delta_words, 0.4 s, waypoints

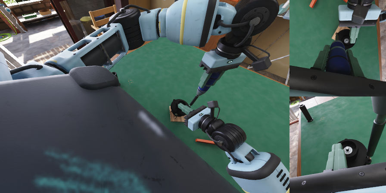R 178 438 249, -46 41 79, 87 1 50, 0. L 239 293 268, 1 100 -6, -96 -1 -27, 37. Head 45 55. Camera 568, 0 82 57, 100 0 0

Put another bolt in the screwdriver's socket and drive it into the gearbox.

R down 11 tipaway 0 L up 1 close 10
